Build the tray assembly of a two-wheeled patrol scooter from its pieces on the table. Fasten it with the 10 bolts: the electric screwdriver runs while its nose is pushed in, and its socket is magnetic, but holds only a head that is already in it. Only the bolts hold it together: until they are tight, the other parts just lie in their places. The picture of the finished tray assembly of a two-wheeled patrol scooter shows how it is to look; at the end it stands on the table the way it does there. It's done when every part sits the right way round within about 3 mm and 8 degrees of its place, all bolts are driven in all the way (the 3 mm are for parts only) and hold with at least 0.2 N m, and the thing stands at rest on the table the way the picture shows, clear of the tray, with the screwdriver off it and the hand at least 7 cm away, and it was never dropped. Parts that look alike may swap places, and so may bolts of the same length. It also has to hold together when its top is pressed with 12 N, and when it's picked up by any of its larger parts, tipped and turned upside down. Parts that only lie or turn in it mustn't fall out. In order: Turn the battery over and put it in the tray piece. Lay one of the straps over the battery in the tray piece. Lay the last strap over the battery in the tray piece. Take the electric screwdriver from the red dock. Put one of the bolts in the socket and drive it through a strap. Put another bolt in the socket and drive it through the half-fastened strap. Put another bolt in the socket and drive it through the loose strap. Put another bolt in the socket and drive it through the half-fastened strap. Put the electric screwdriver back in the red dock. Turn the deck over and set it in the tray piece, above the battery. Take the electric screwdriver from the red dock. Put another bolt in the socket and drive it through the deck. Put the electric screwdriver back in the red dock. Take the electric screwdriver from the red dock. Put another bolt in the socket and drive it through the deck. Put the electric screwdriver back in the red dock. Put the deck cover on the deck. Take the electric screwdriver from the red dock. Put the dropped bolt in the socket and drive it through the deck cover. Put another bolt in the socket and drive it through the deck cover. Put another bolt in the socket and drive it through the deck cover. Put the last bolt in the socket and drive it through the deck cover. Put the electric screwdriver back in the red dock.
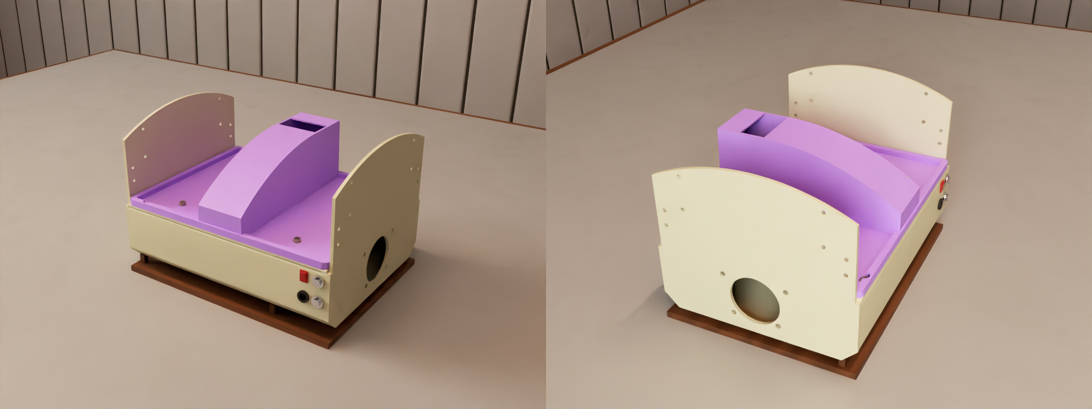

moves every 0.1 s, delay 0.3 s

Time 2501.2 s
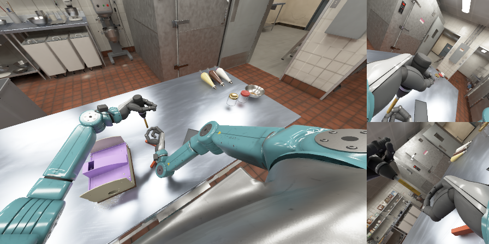C549 R452629348416483551552498585000t519541606i519552608m507545564e526591311 L468588349597522501500505400000t515456622i521453625m505460622e416585253 E469549

hold
hold
hold
hold
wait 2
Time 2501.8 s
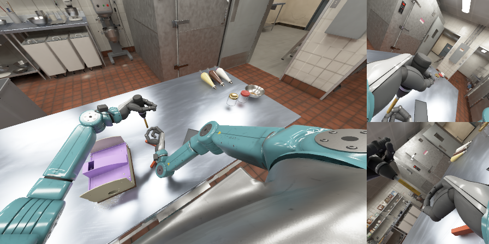C549 R452629348416483551552498585000t519541606i519552608m507544564e526591311 L468588349597522501500505400000t515457622i521453625m505460622e416585253 E469549

hold
hold
hold
hold
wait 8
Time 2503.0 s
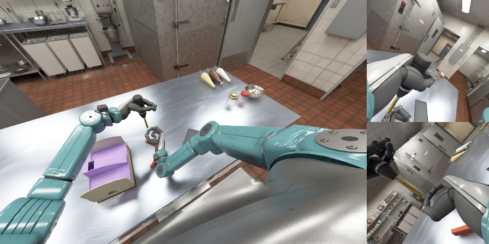C549 R452629348416483551552498585000t519541606i519552608m507544564e526591311 L468588349597522501500505400000t515457622i521453625m505460622e416585253 E469549

hold
hold
hold
hold
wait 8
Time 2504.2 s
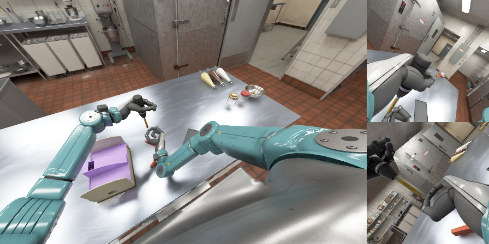C549 R452629348416483551552498585000t519541606i519552608m507544564e526591311 L468588349597522501500505400000t515457622i521453625m505460622e416585253 E469549

hold
hold
hold
hold
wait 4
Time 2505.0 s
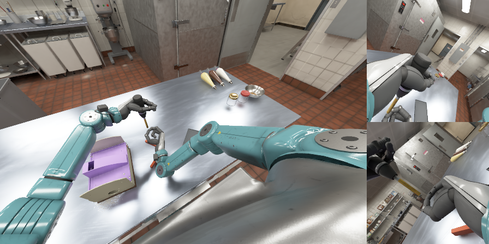C549 R452629348416483551552498585000t519541606i519552608m507544564e526591311 L468588349597522501500505400000t515457622i521453625m505460622e416585253 E469549

hold
hold
hold
hold
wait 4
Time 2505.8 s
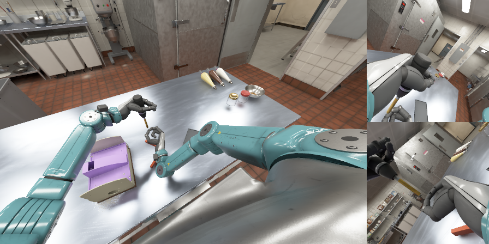C549 R452629348416483551552498585000t519541606i519552608m507544564e526591311 L468588349597522501500505400000t515457622i521453625m505460622e416585253 E469549

hold
hold
hold
hold
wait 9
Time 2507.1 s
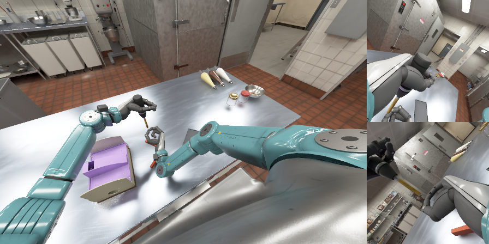C549 R452629348416483551552498585000t519541606i519552608m507544564e526591311 L468588349597522501500505400000t515457622i521453625m505460622e416585253 E469549

hold
hold
hold
hold
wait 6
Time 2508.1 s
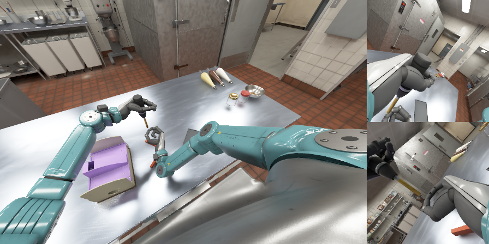C549 R452629348416483551552498585000t519541606i519552608m507544564e526591311 L468588349597522501500505400000t515457622i521453625m505460622e416585253 E469549

hold
hold
hold
hold
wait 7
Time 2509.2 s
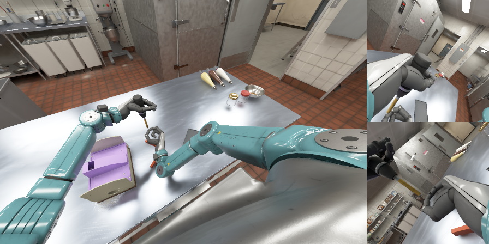C549 R452629348416483551552498585000t519541606i519552608m507544564e526591311 L468588349597522501500505400000t515457622i521453625m505460622e416585253 E469549

hold
hold
hold
hold
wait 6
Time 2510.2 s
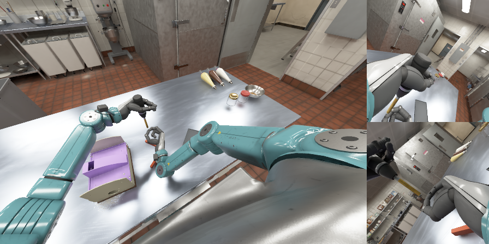C549 R452629348416483551552498585000t519541606i519552608m507544564e526591311 L468588349597522501500505400000t515457622i521453625m505460622e416585253 E469549

hold
hold
hold
hold
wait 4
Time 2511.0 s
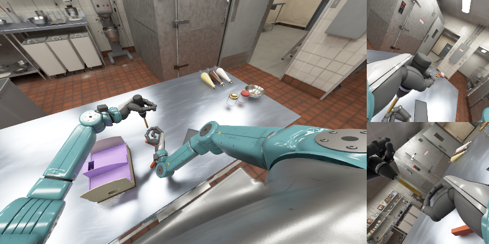C549 R452629348416483551552498585000t519541606i519552608m507544564e526591311 L468588349597522501500505400000t515457622i521453625m505460622e416585253 E469549

hold
hold
hold
hold
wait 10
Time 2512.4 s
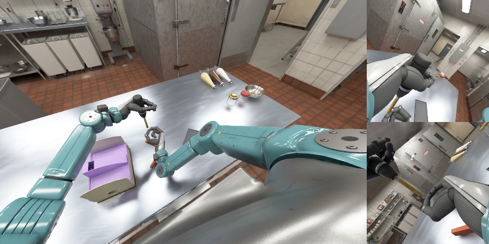C549 R452629348416483551552498585000t519541606i519552608m507544564e526591311 L468588349597522501500505400000t515457622i521453625m505460622e416585253 E469549

hold
hold
hold
hold
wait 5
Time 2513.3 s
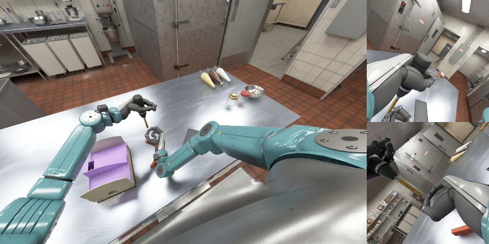C549 R452629348416483551552498585000t519541606i519552608m507544564e526591311 L468588349597522501500505400000t515457622i521453625m505460622e416585253 E469549

hold
hold
hold
hold
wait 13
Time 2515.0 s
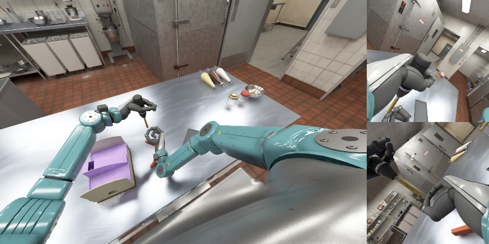C549 R452629348416483551552498585000t519541606i519552608m507544564e526591311 L468588349597522501500505400000t515457622i521453625m505460622e416585253 E469549

hold
hold
hold
hold
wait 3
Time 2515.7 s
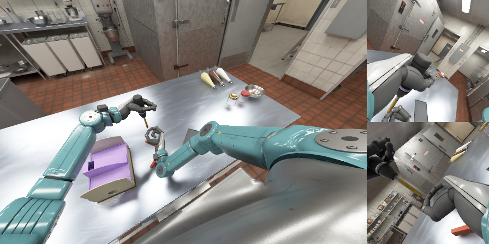C549 R452629348416483551552498585000t519541606i519552608m507544564e526591311 L468588349597522501500505400000t515457622i521453625m505460622e416585253 E469549

hold
hold
hold
hold
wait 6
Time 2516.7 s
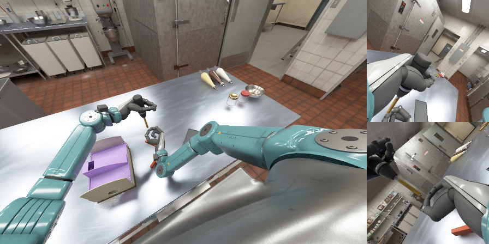C549 R452629348416483551552498585000t519541606i519552608m507544564e526591311 L468588349597522501500505400000t515457622i521453624m505460622e416585253 E469549

hold
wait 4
R504502494t499502499i500498499m500500501 L493499497500499501500
R509504485t499498499i500502499m500500502e511508496 L483499493500498501500
R511500482499498498500t499494500i499506500m500499507 L470499487500497501500
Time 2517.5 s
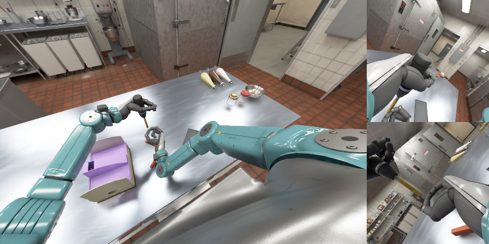C549 R452629348416483551552498585000t519541606i519552608m507544564e526591311 L468588349597522501500505400000t515456622i521453624m505460622e416585253 E469549

R510490485498494496500t500493500i499507500m500499505 L458498482500496500500
R507475492497489492500t500495501 L452498479500495500500
R503460500495484487500m500500502 L454500479500495500500
R509457506495480484500 L456500479500496501500
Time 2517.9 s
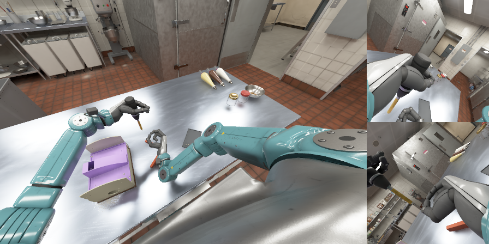C549 R455629343414485550550498586000t518538606i519556608m507544569e530593312 L458588345597523504503505400000t515456622i521453624m505460622e412586249 E469549

R520463509496478483500m500500502 L455499479500496501500e479499475
R531475510497478483500m500500502 L454498479500495500500
R540486512498478483500m500500502 L454497479500495500500
R545496513499479482500e566455499 L454497480500496500500
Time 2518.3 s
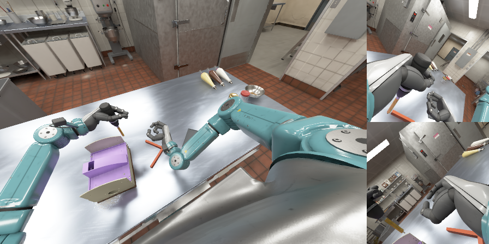C549 R457616342405503532532497595002t518535606i518560608m507543571e545577327 L441588338597523511510505401000t515456622i521453624m505460622e403588237 E469549

R545503514501479482500e564467488 L453498482500496501500
R540511513503479483500e554481482 L455502483500495501500
R535519512504479483500 L459505484500496500500
R530528509506480483500e522499489 L470515488499497500500
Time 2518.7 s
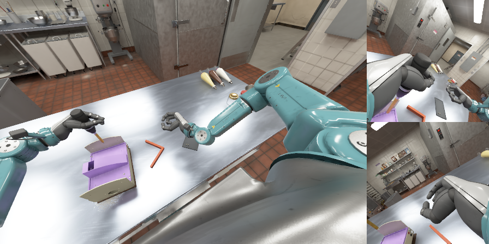C549 R475610346405532497496496600002t518534606i518560608m507543573e571554333 L418587328596522519518505402000t515456622i521453624m505460622e395587227 E469549

R525536508508480484500 L485527494
R522540508508481484500 L496535498
R521540508508482484500 L501535500
R521540507509481485500e479500510 L502533499500500501500
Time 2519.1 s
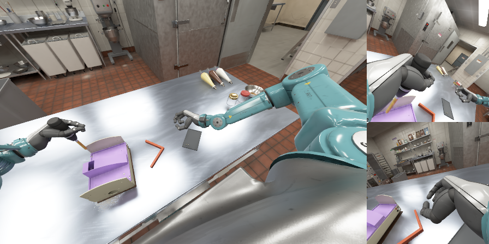C549 R490621349420555474465494594002t518534606i518560608m507543574e588549327 L403591323594522524524505403000t515456622i521453624m505460622e392586222 E469549

R521541507509480485500e475503511 L501527500
R520542506509481485500 L500518500
R518540505508482486500 L500508501
R514535504506486489500
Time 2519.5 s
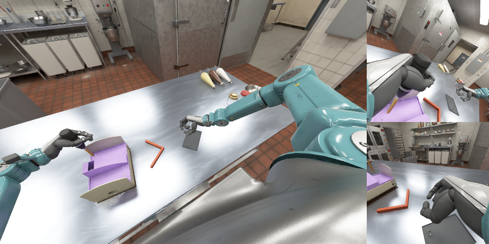C549 R500639352444574463439494579002t518534606i518560608m507543574e583551329 L403606322594522524524505403000t515456622i521453624m505460622e396590225 E469549

R508528502504492493500 L500499500
R504520500
R501510499
hold
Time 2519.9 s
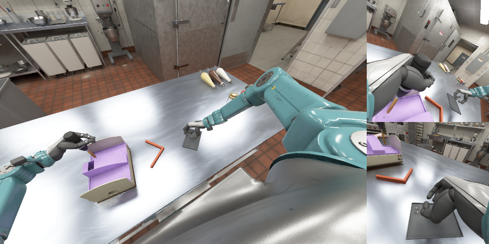C549 R508656354468586461422499563002t518534606i518560608m507543574e571555333 L403610322594522524524505403000t515456622i521453624m505460622e397590226 E469549

hold
hold
hold
hold
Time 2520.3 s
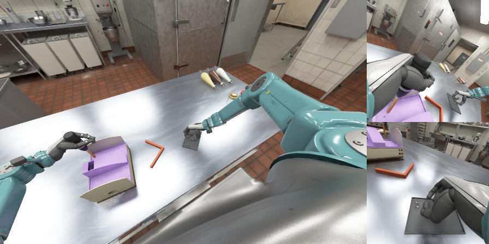C549 R508660354469587461421500562002t518534606i518560608m507543574e568558333 L403610322594522524524505403000t515456622i521453624m505460622e397590226 E469549

E502500
E517502
E546505
E580509
E609512
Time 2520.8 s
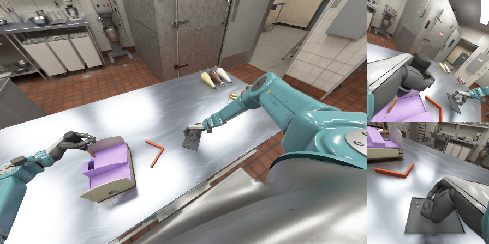C549 R509660354469587461422500562002t518534606i518560608m507543574e569558333 L403610323595522524523505403000t515456622i521453624m505460622e397590227 E469549

E625514
E625514
E610512
E580509
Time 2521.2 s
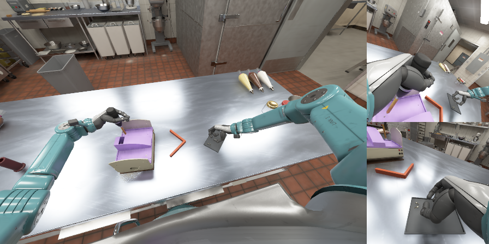C551 R551659343457587475448500586002t518534606i518560608m507543574e599558303 L441609351597522489488505401000t515456622i521453624m505460622e402589263 E490551

hold
hold
hold
hold
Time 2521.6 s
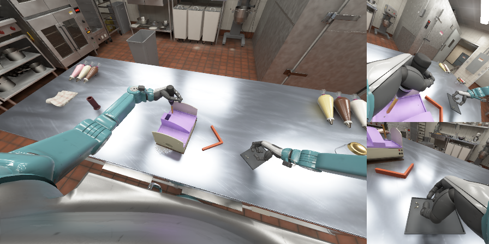C554 R594658309451587496491500600002t518534606i518560608m507543574e620557252 L499608365582522448446505416000t515456622i521453624m505460622e425589303 E516554

hold
hold
hold
hold
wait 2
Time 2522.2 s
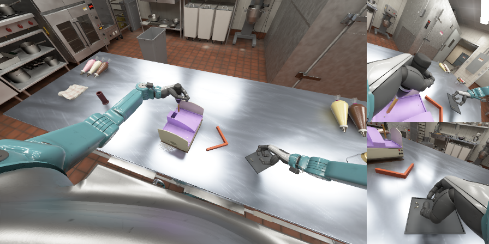C554 R597658306450587498495500600002t518534606i518560608m507543574e621557247 L504608365580522445443505418000t515456622i521453624m505460622e428589305 E518554

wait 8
Lt513469483
hold
hold
hold
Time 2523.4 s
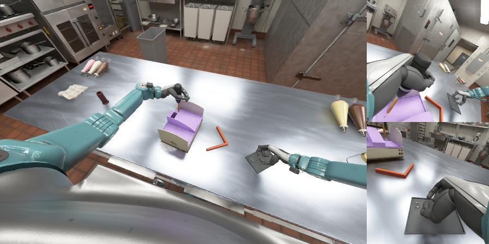C554 R597658306450587498495500600002t518534606i518560608m507543574e621557247 L504608365580522445443505418000t515456622i521453624m505460622e428589305 E518554

hold
hold
hold
hold
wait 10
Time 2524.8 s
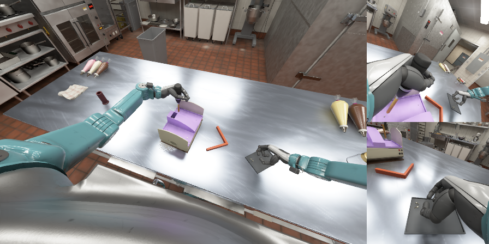C554 R597658306450587498495500600002t518534606i518560608m507543574e621557247 L504608365580522445443505418000t515456622i521453624m505460622e428589305 E518554

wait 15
Li496534477
hold
hold
hold
hold
hold
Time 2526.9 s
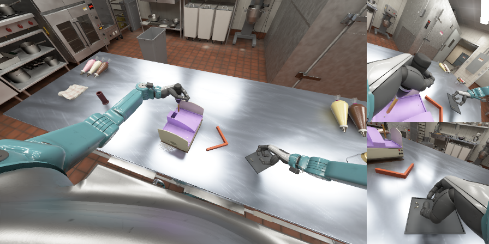C554 R597658306450587498495500600002t518534606i518560608m507543574e621557247 L504608365580522445443505418000t515456622i521452625m505460622e428589305 E518554

hold
hold
hold
hold
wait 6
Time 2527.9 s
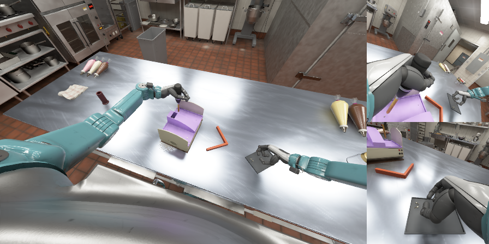C554 R597658306450587498495500600002t518534606i518560608m507543574e621557247 L504608365580522445443505418000t515456622i521452625m505460622e428589305 E518554

hold
hold
hold
hold
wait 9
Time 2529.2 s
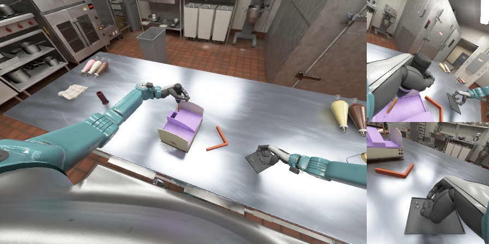C554 R597658306450587498495500600002t518534606i518560608m507543574e621557247 L504608365580522445443505418000t515456622i521452625m505460622e428589305 E518554

hold
hold
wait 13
L500500500
L498502499
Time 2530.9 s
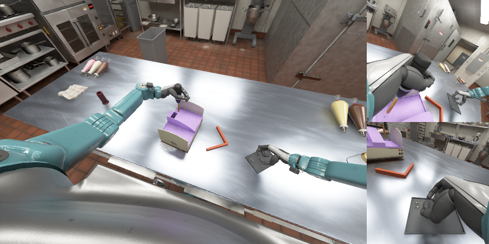C554 R597658306450587498495500600002t518534606i518560608m507543574e621557247 L504608365580522445443505418000t515456622i521452625m505460622e428589305 E518554

L496503499
L496504500
L497503500
L499502500
L499501500
